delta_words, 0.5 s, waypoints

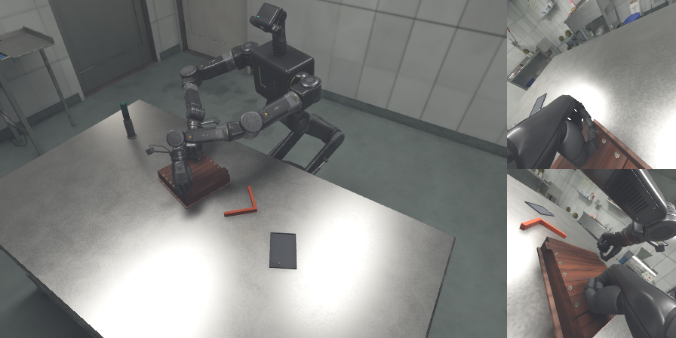R -253 1022 1148, -1 93 -36, -7 -36 -93, 0, tips 34 68 98, 21 43 63, 5 40 64, -10 38 59, -22 37 55. L -286 1006 942, 0 100 0, -26 0 97, 0, tips 18 -38 107, 19 -54 108, 6 -45 63, -10 -43 56, -22 -42 51. Base. Camera 1059, 0 68 73, 100 -1 0

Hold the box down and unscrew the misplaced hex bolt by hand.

R left 2 down 18 away 3 tipaway 1 tipleft 1t498487510i500499501m500500500r500500501l500500500 L left 1 up 1 tipaway 0t501491496i501507495m500500500r499500501l501501501 B500500500
